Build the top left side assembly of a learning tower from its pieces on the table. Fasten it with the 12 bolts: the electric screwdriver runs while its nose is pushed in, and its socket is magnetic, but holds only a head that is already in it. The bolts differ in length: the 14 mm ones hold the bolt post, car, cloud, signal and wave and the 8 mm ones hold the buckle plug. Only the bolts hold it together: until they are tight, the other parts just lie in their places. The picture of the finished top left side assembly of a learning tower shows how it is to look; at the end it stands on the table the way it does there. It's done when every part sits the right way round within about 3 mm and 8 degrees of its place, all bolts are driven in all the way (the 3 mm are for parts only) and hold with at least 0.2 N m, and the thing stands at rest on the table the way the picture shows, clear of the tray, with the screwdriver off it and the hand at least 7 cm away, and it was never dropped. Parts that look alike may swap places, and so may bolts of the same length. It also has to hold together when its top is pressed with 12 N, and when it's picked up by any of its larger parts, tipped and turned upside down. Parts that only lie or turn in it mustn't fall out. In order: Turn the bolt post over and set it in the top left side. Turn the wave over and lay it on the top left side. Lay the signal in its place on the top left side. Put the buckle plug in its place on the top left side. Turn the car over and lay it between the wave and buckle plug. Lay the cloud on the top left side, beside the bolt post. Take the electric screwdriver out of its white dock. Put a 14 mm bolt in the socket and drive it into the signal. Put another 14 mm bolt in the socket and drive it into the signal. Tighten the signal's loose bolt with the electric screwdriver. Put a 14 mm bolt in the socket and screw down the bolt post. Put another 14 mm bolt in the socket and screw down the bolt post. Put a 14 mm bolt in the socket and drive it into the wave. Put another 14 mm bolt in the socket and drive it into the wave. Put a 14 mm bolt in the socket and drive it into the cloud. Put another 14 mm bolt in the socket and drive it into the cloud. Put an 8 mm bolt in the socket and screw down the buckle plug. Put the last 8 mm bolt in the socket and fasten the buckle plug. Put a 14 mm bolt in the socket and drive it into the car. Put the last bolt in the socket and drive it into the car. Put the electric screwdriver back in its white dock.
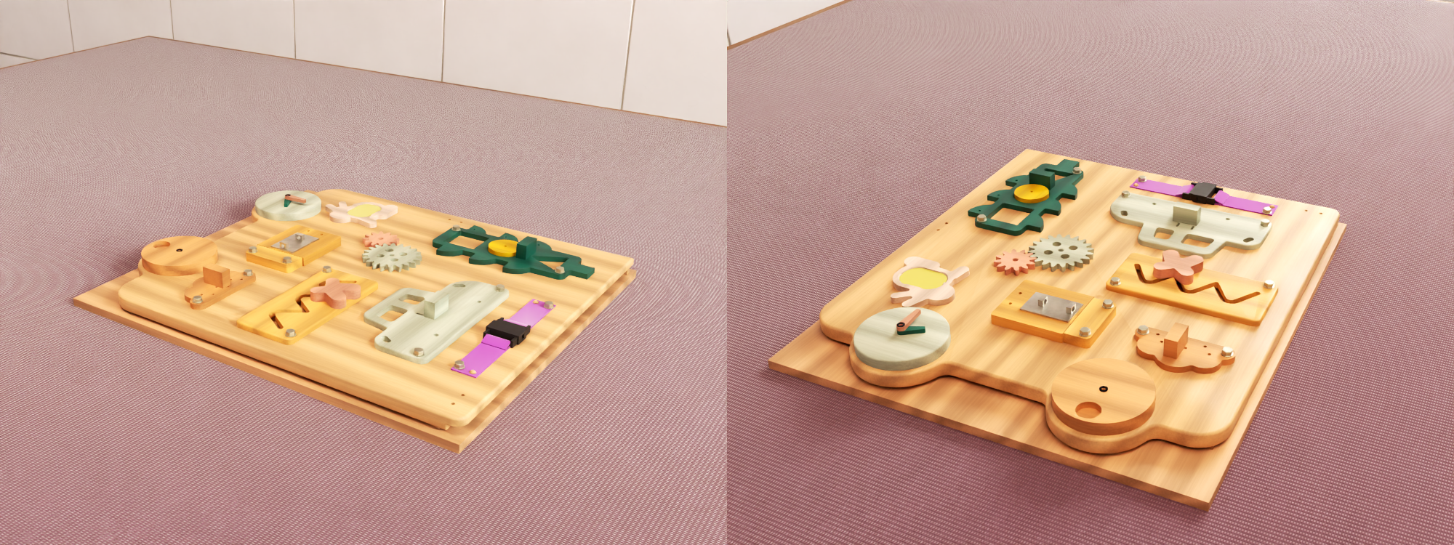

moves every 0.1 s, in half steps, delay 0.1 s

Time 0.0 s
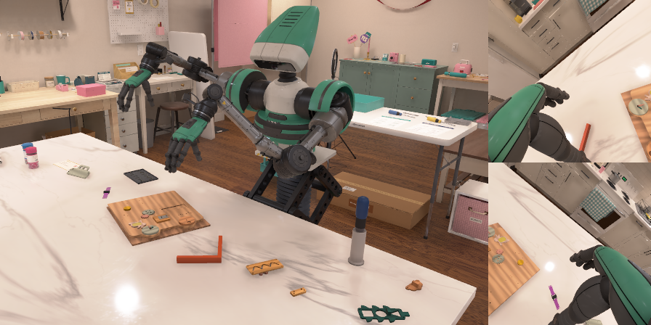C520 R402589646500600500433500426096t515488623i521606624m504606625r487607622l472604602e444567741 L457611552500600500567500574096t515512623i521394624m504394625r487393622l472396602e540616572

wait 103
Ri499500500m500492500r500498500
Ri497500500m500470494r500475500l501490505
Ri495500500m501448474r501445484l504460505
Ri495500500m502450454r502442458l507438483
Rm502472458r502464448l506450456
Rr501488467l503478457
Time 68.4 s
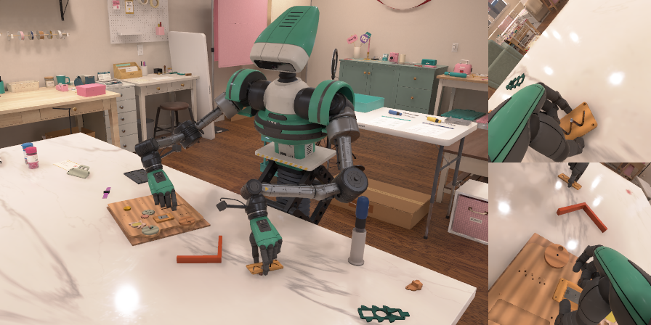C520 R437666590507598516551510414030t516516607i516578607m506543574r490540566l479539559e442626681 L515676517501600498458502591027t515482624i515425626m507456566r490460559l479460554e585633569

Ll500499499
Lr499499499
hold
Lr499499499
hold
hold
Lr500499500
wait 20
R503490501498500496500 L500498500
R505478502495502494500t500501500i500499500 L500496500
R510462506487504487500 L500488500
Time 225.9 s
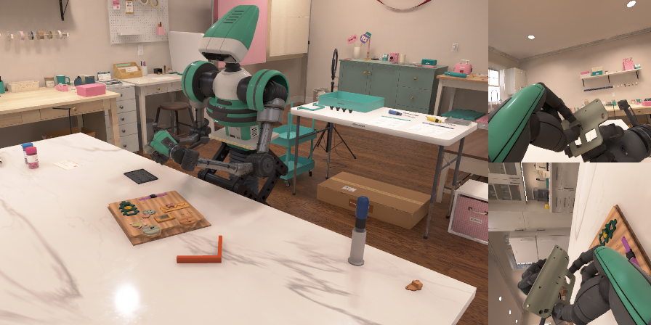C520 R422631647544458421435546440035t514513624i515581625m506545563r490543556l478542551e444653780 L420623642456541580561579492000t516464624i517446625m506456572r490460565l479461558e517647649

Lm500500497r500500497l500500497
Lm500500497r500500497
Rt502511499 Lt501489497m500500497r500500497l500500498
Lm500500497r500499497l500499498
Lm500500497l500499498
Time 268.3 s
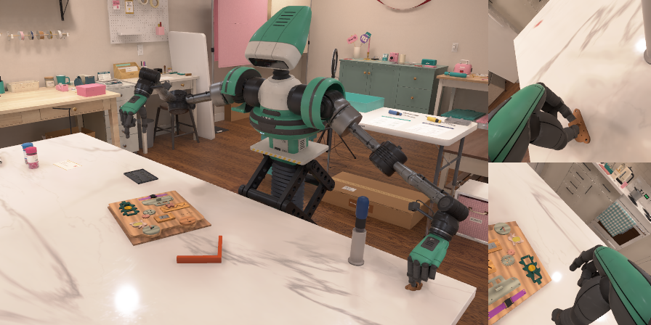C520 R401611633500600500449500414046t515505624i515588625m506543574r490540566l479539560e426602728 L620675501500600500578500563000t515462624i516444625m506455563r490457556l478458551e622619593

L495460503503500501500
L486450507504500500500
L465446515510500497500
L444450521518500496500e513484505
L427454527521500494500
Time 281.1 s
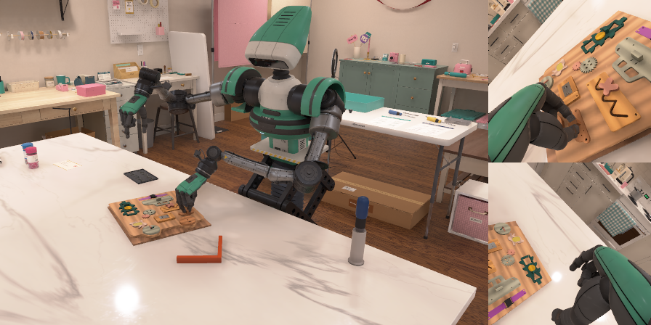C520 R401611633500600500449500414046t515505624i515588625m506543574r490540566l479539560e426602728 L451671596499600499584501554000t516462624i516444625m506455563r490457556l478458551e555637594

L499502503498500501500
L500502500t500492497
hold
hold
L502502499
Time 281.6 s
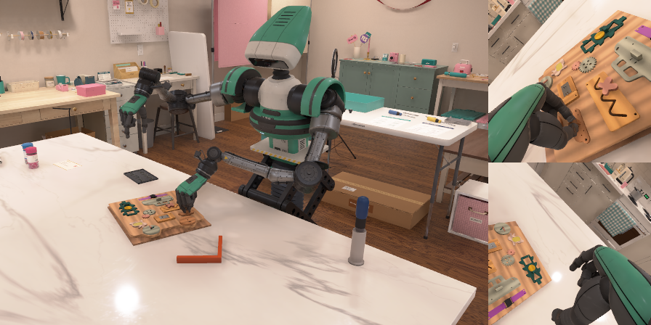C520 R401611633500600500449500414046t515505624i515588625m506543574r490540566l479539560e426602728 L451671596498600498584502554000t515459623i517447624m506455563r489457556l479458551e556637594

hold
L500500500
L500498500t500497499i500503499m500500501r500500501l500500501
L501498502t500502500i500498500m500501502r500501502l501501502
L500496500t500503500i500497500
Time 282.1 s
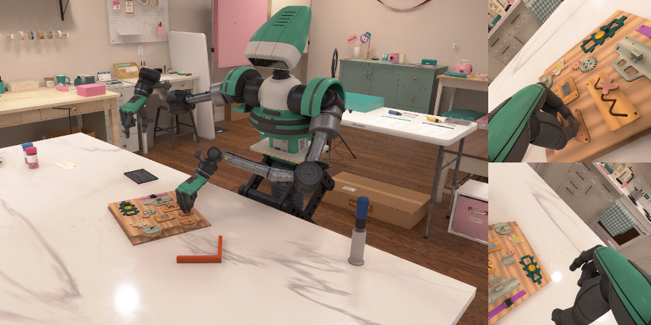C520 R401611633500600500449500414046t515505624i515588625m506543574r490540566l479539560e426602728 L451671596499600498584502554000t515459623i517446624m506455563r490457556l478458551e556637594

Lt500505500i499496500m500501502r500501502
Lt500505501i499496501l500500501
Lt500508501i499493501m500500504r500501504l500501503
Lt500507501i499494501m500500506r500501505l500501504
Li499495500m500500506r500501505l500501504
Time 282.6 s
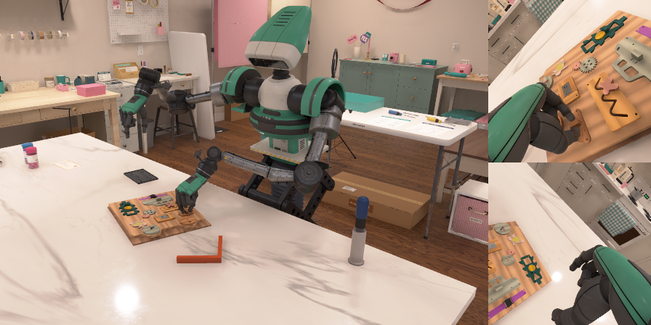C520 R401611633500600500449500414046t515505624i515588625m506543574r490540566l479539560e426602728 L451671596499600498584502554005t515468624i516439625m506456568r490459561l479460555e556637594

Lm500500505r500500504l500501503
Lt500502500l500500502
Li500499500l500500502
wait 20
L500498500
L500494500
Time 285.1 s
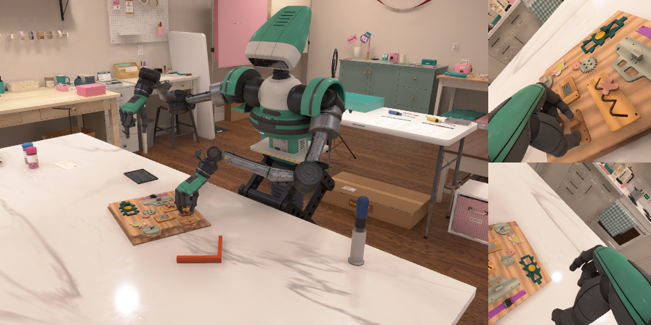C520 R401611633500600500449500414046t515505624i515588625m506543574r490540566l479539560e426602728 L451671596499600498584502554011t515472624i515435625m506456574r490459566l479461560e556637594

L500484500
L501470502
L501462502
L500460500
L500468500
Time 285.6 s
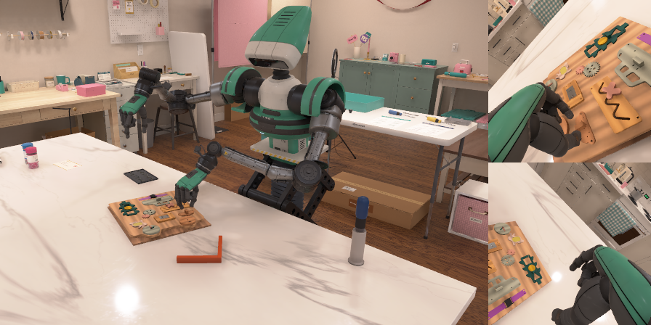C520 R401611633500600500449500414046t515505624i515588625m506543574r490540566l479539560e426602728 L451665596498600498584502554011t515472624i515435625m506456574r490459566l479461560e555636593

L500482500
hold
hold
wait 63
Rt500499500i500503500
Rt500493500i500509500
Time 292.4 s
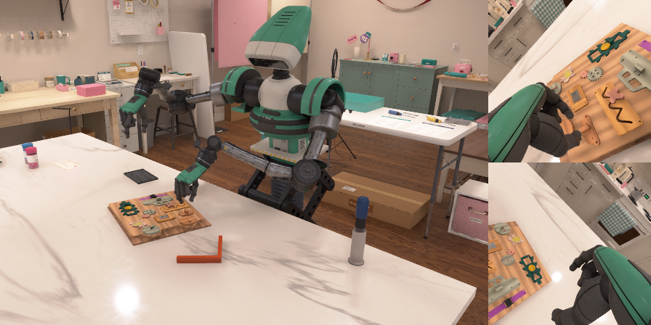C520 R401611633500600500449500414046t515505624i515589625m506543574r490540566l479539560e426602728 L451661596499600498584502554011t515472624i515435625m506456574r490459566l479461560e554635593

Rt500487500i500514499
Rt501485499i501513498
hold
hold
hold
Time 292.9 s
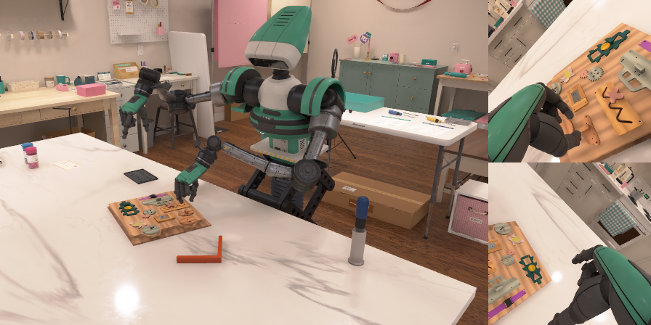C520 R401611633500600500449500414071t515488623i515605624m506543574r490540566l479539560e426602728 L451661596499600498584502554011t515472624i515435625m506456574r490459566l479461560e554635593

Ri500501500
Rt500501500i500497501
Rt500506501i500486502
Rt500511501i500483498
Rt500513500i500486494
Rt500512495i500489486
Rt499512489i500489486
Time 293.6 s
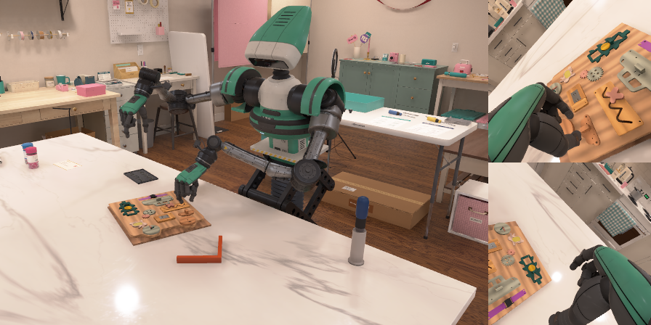C520 R401611633500600500449500414048t516501624i515586620m506543574r490540566l479539560e426602728 L451661596499600498584502554011t515472624i515435625m506456574r490459566l479461560e554635593

Rt500512484i501490490
Rt500510487i501490496
Rt501512493i501491499
Rt501510498i501488500
Rt502511499i501493500
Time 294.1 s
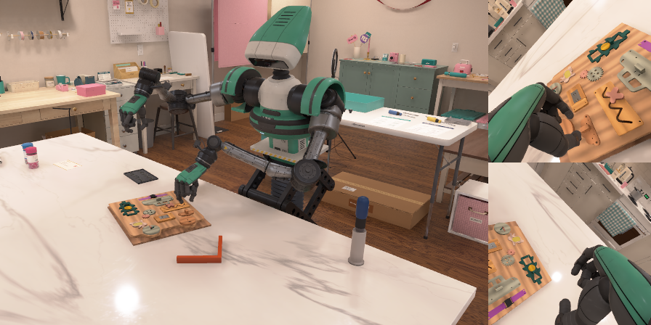C520 R401611633500600500449500414023t516518607i517570608m506543574r490540566l479539560e426602728 L451661596499600498584502554011t515472624i515435625m506456574r490459566l479461560e554635593

Ri501495500
Rt501505500i501497500
Rt500505500i500499500
Rt500501498i501492497m500500499r500500499l500500499
Rt500509494i502486492m500500497r500500497l500500497
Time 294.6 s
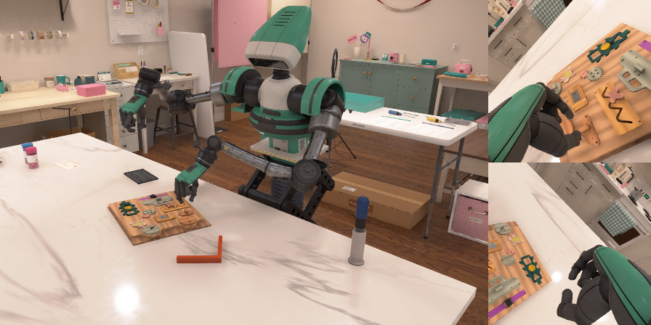C520 R401611633500600500449500414007t518531607i518561608m506543574r490540566l479539560e426602728 L451661596499600498584502554011t515472624i515435625m506456574r490459566l479461560e554635593

Rt502515491i504482489m500500497
Rt500496502i499506503m500500499r500499500l501500500
Rt499496505m500500502r500500502l500500502
Rt499496504r500500502
Rm500500502
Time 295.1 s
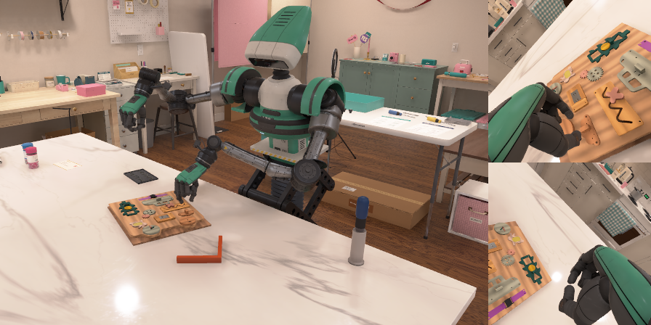C520 R401611633500600500449500414001t518534605i519557606m506543572r490540565l479539558e426602728 L451661596499600498584502554011t515472624i515435625m506456574r490459566l479461560e554635593

Rl500500501
hold
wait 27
B495500500
B482499500
B467498500
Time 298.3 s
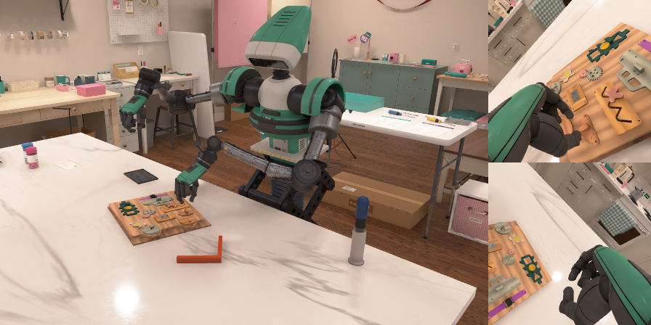C520 R401612633501600500449500414003t517534606i518560608m506543574r490540566l479539560e426602729 L452662597499600499584502554011t515472624i515435625m506456574r490459566l479461560e554635593

B457497500
B457498500
B466498500
B482499500
hold
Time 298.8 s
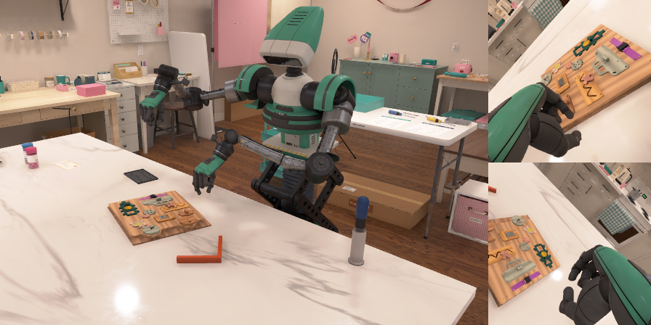C520 R415610651500600499449499414003t517534606i518560608m506543574r490540566l479539560e438602744 L465660614498600498584503554011t515472624i515435625m506456574r490459566l479461560e566635609

hold
hold
hold
hold
hold
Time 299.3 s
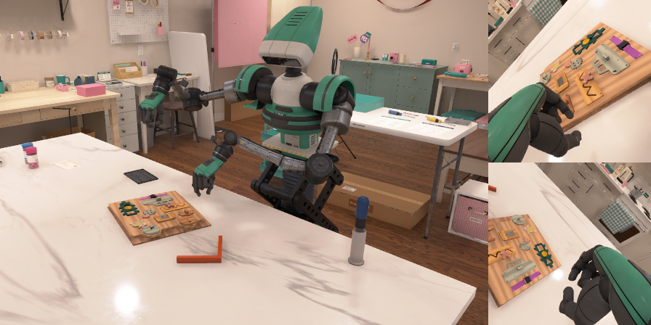C520 R415611650500600499449500414003t517534606i518560608m506543574r490540566l479539560e439602745 L465661613498600498584502554011t515472624i515435625m506456574r490459566l479461560e567635610

hold
hold
hold
hold
Lt501500501
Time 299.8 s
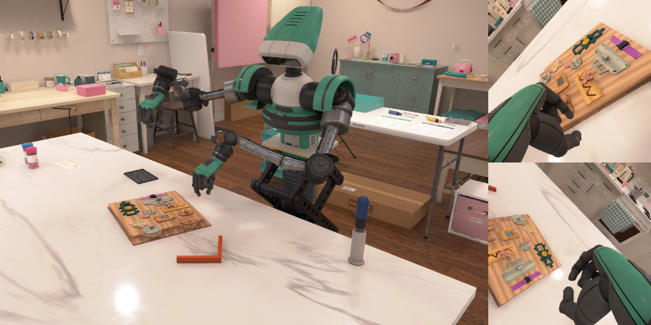C520 R414611650500600500449500414003t517534606i518560608m506543574r490540566l479539560e439602745 L465661613499600498584502554011t515472624i515435625m506456574r490459566l479461560e567635610

Lt515494500i501497498m500499504r500500501
Lt538477492i503496493m499496512r500499510l499500503
Lt548459477i506491486m498480527r498488526l497496513
Lt535447462i506487486m499466530r497472534l493485524
Lt509452463m500471520r497467527l492475525
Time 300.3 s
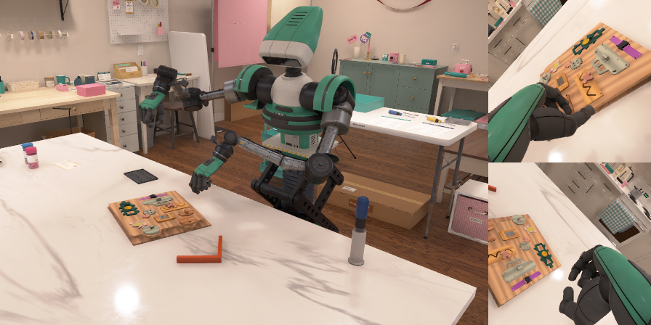C520 R414611650500600500449500414003t517534606i518560608m506543574r490540566l479539560e439602745 L465661613499600498584502554000t562442611i520429614m505445596r489454585l477459569e567635610

Lt497473478i502494496m500484508r499479512l492477517
Lt496489491i501497496m500490503r500488504l495488506
Lt498497497r500494501l497494502
Ll499497500
hold
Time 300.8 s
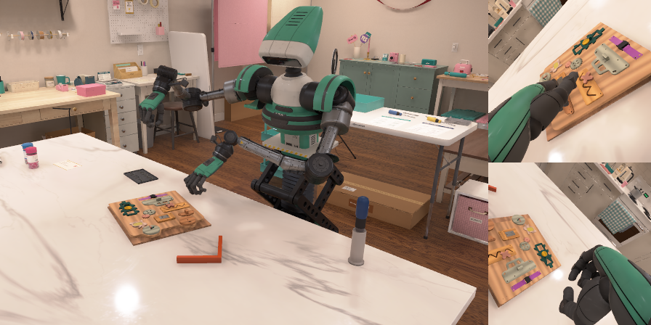C520 R414611650500600500449500414003t517534606i518560608m506543574r490540566l479539560e439602745 L465661613499600498584502554000t565405580i523420605m505417611r487423605l468433591e567635610

Ll500499500
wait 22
L499500503501502502500
L496500506504504504500
L495502512510506506500
L493502517514508511500
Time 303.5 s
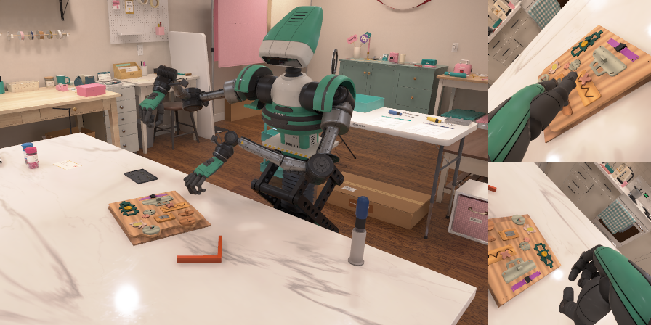C520 R414611650500600500449500414003t517534606i518560608m506543574r490540566l479539560e439602745 L464661614496600502585503552000t564404579i523419605m505416611r487422605l468432591e568636610

L489500523517512516500
L489496528521512521500
L488490530526512525500
L487482529529514531500
L489474528531512536500
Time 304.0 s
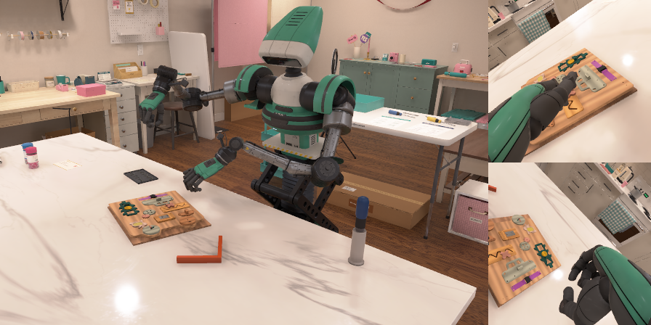C520 R414611650500600500449500414003t517534606i518560608m506543574r490540566l479539560e439602745 L460660622479596521589510544000t564404579i523419605m505416611r487422605l468432591e573639611

L491464522532508542500
L495452512535504548500
L502438499535500552500e549524523
L512430483536494554500
L520422463536486558500
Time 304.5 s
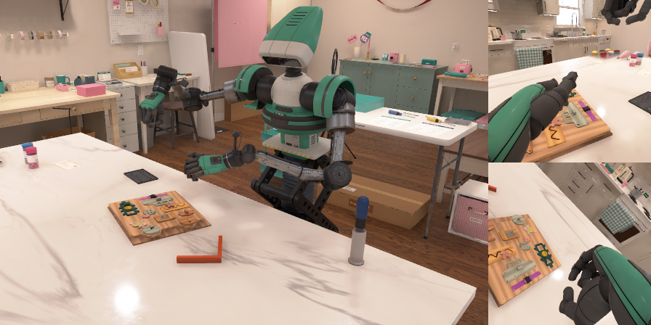C520 R414611650500600500449500414003t517534606i518560608m506543574r490540566l479539560e439602745 L457646626445568548582534546000t564404580i523419605m505416611r487422605l468432591e584645616

L533418441534478559500e560514526
L550418421532470560500
L566420403531462558500
L584430385530454556500
L601442374531448554500e561504532
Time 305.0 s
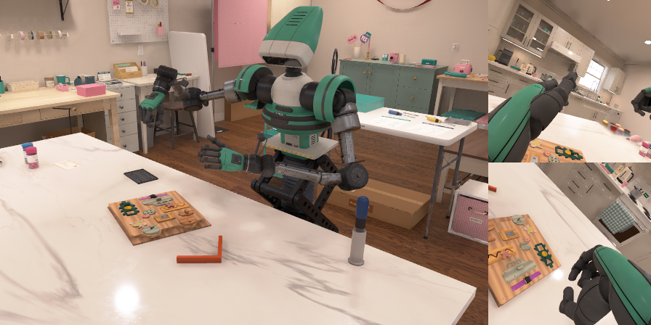C520 R414611650500600499449500414003t517534606i518560608m506543574r490540566l479539560e439602745 L469622605409514539540552575000t564404580i523419605m505416611r487422605l468432591e601648622

L619456367528442548500e561498528
L636470364528436542500e560494526
L650484370527432536500e558490527
L660500381527430531500e555488526
L667514395526428525500e552484523
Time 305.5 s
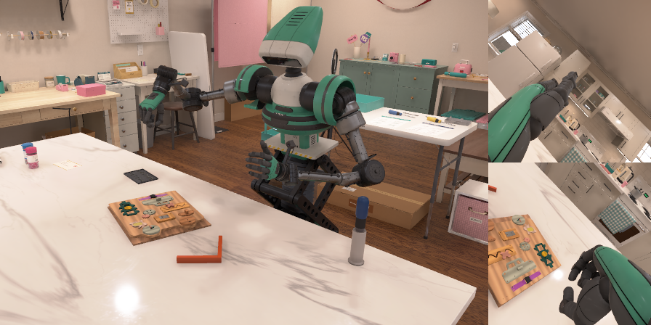C520 R414611650500600499449500414003t517534606i518560608m506543574r490540566l479539560e439602745 L506612568406472481472534590000t564404580i523419605m505416611r487422605l468432591e618646630

L668524412526430521500e548482521
L666530429526432516500e544482521
L661536447525434510500e540482518
L651536463525438505500e537480515
L640536477525442505500e531480514
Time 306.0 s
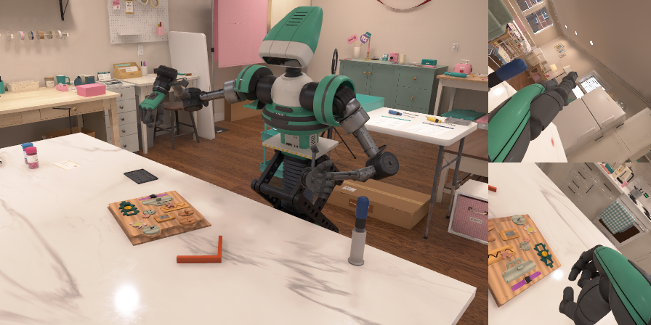C520 R414611650500600500449500414003t517534606i518560608m506543574r490540566l479539560e439602745 L552620547440472425420509560000t564404580i523419605m505416611r487422605l468432591e632641636

L628534492524446504500e528480511
L614532501522452500500e525482510
L599528507521458498500e521484507
L584524512519462497500e518486505
L570520515516468496500e513488503
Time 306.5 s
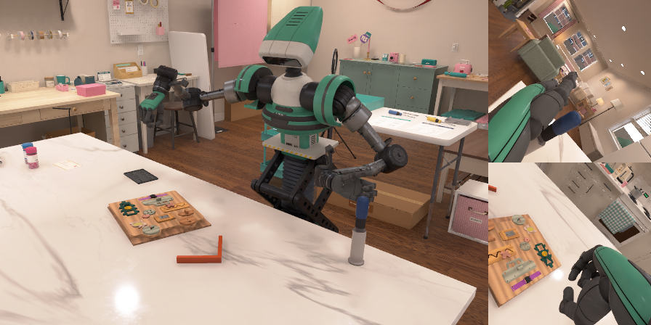C520 R414611650500600500449500414003t517534606i518560608m506543574r490540566l479539560e439602745 L585629546479490403402500521000t564404580i523419605m505416611r487422605l468432591e640635639

L554514514513474498500e510490502
L539510512509482500500
L526506507506488499500e504494500
L513504505504492498500
hold
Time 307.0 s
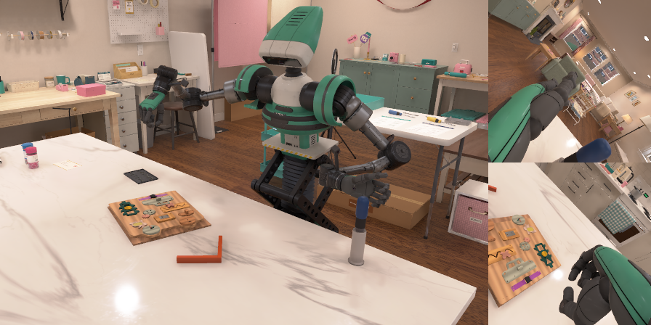C520 R414611650500600500449500414003t517534606i518560608m506543574r490540566l479539560e439602745 L597633549497500400400500503000t564404580i523419605m505416611r487422605l468432591e643632640

hold
hold
hold
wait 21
L501498488
L500498473
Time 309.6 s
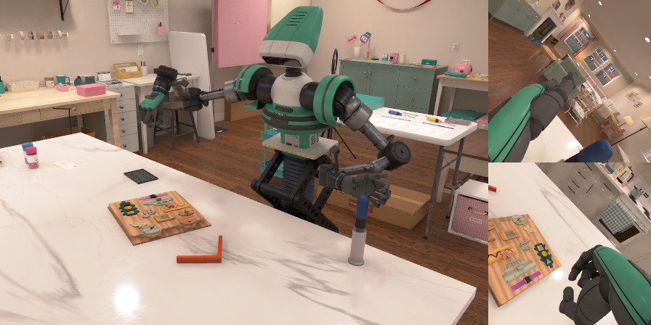C520 R414611650500600500449500414003t517534606i518560608m506543574r490540566l479539560e439602745 L597633549498500400400500502000t564404580i523419605m505416611r487422605l468432591e643632640

L499498453
L499498436e482502464
L496498428
L493498432
L485498443
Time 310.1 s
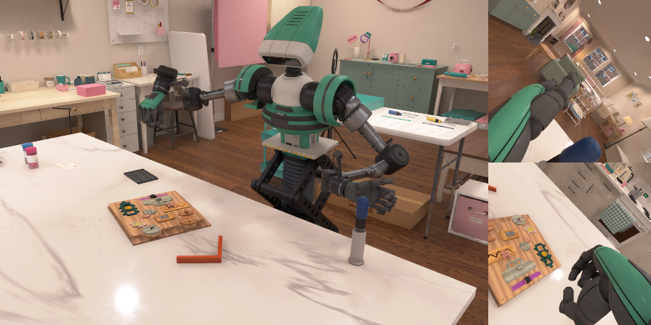C520 R414611650500600500449500414003t517534606i518560608m506543574r490540566l479539560e439602745 L597632534498500400400500502000t564404580i523419605m505416611r487422605l468432591e639633632

L476498456e472506462
L471498463
L471498463
L471498468
L473500478
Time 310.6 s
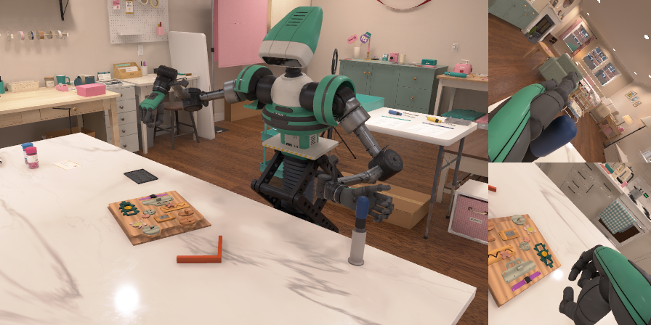C520 R414611650500600500449500414003t517534606i518560608m506543574r490540566l479539560e439602745 L591632521498500400400500502000t564404580i523419605m505416611r487422605l468432591e631635623

L472500485
L471500487
L475498490
L481500494e486498489
L489498496
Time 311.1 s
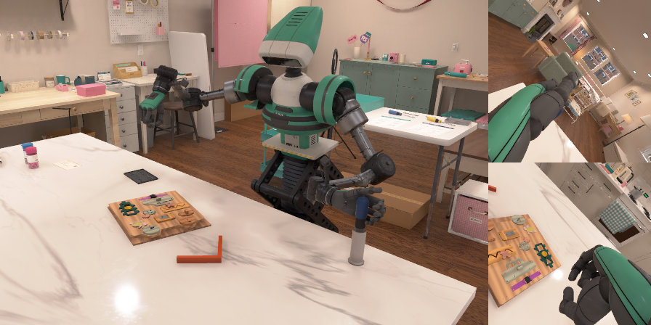C520 R414611650500600500449500414003t517534606i518560608m506543574r490540566l479539560e439602745 L583632517498500400400500502000t564404580i523419605m505416611r487422605l468432591e623638618

hold
L499500498501500502500
Li500504499m500504499r500504499
Li499517490m500518489r501517489
Li499515490r501515489l501505496
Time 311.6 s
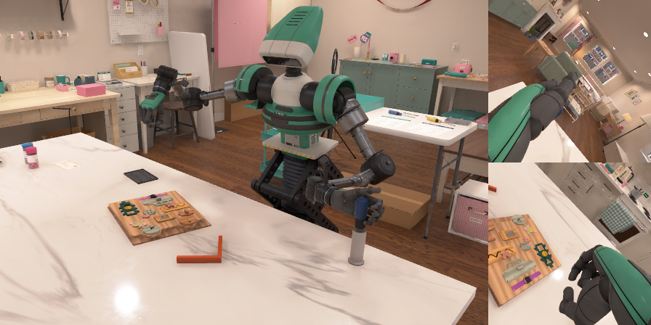C520 R414611650500600500449500414003t517534606i518560608m506543574r490540566l479539560e439602745 L583632517498501400400500502000t564404580i523422604m505419610r487425604l468431591e622637618

Lt499499500i500504498m500504498r500504498
Lt497499500i500503497m500504497r500503497l501505497
Lt496498499i500504497m500505496r500504497l500504498
Lt496498499l500504498
Lt495498499i500504496m500505495r500504496l501504497
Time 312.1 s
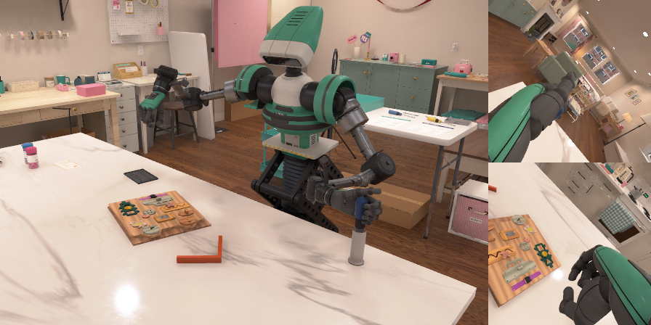C520 R415611650500600500449500414003t517534606i518560608m506543574r490540566l479539560e439602745 L583632517498501400400500502000t560402579i522437594m505436598r487440594l469438586e623637618

Li500504496m500504495r500504496
Lt496499499l500502498
Li500503497m500503497r500502497l500502499
Lt498499500i500503497m500503497r500502497l500502499
Li500503497m500503497
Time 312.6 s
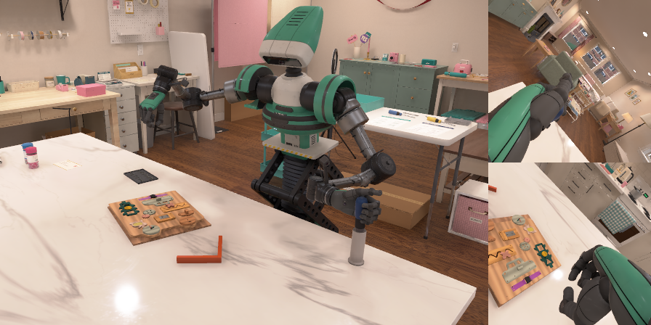C520 R415611650500600500449500414003t517534606i518560608m506543574r490540566l479539560e439602745 L583632517498501400400501502000t555401578i522442589m505441593r487444589l469441584e623637618

Li500502497m500503496r501502497
Li500502497
Li500502497m500502496r500502497l500501499
Li500502497m500502496r500502497
Li500502497m500502496
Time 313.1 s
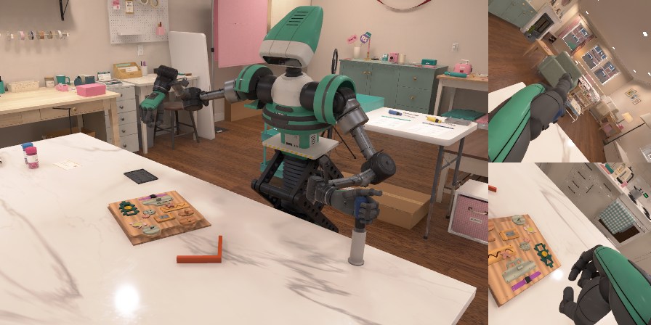C520 R415611650500600500449500414003t517534606i518560608m506543574r490540566l479539560e439602745 L583632517498501400400501502000t554400578i522445586m505445587r488447585l469441583e623637618

L497498499i500502497m500502496r500502497l500501499
L499496498t502501500i500502497m500502496
L502492499t504502501i500502497r500502497
L504484500t507503501i500502497m500502496l500501499
L506474499t507503501i500502497r500502497
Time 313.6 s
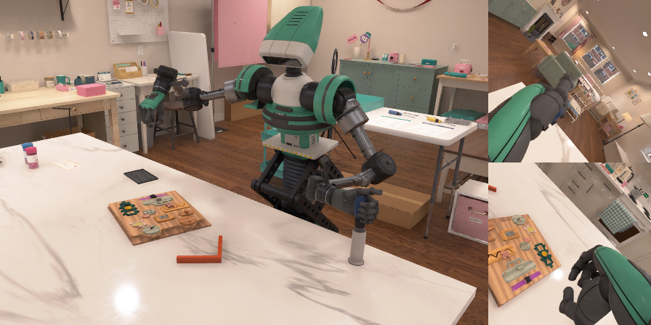C520 R414611650500600500449500414003t517534606i518560608m506543574r490540566l479539560e439602745 L583631517498501400400500502000t557401578i522447584m505448584r488449583l469442582e623637618

L507464501t506503501i500502497m500502496l500501499
L504450503i500502497
L501436502i500502497m500501496r500501497l501501499e508484485
L500424500i500502496m500501496r500501497
L500418500m500501496r500501497l500501499
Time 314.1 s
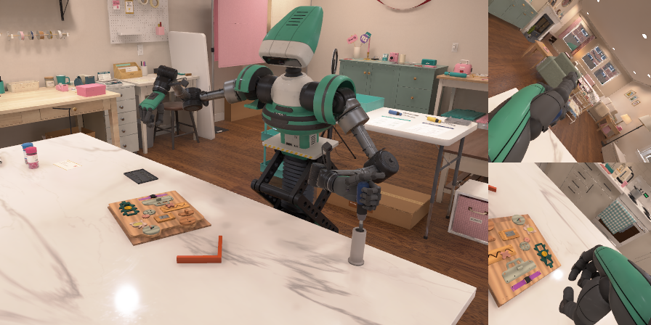C520 R414611650500600500449500414003t517534606i518560608m506543574r490540566l479539560e439602745 L584616517498500400400500502000t564405580i522450583m505451583r488452582l470443581e624634615

L500420500m500501496r500501497l500501499
L500428500i500502496m500501496r500501497l500501499e484502490
L500446500r500501497l500501499
L500466500m500501495r500501497l500501499
L501482502r500501497l500501499
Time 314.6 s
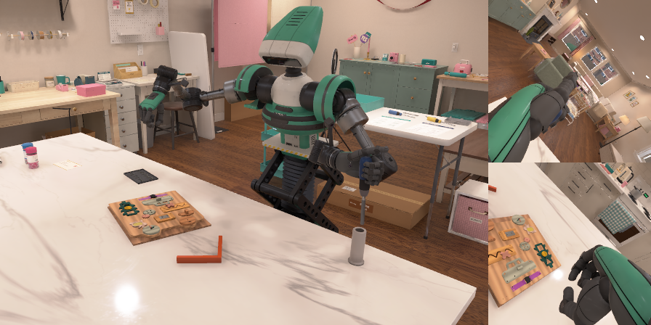C520 R414611650500600500449500414003t517534606i518560608m506543574r490540566l479539560e439602745 L584601517498500400400500502000t564405580i522452582m505453582r488453581l470444580e622633612

Li500501496m500501495l500501499
Lr500501496
Li500501496m500501495l500501499
Li500501496r500501496
L500498500502500499500i500501496
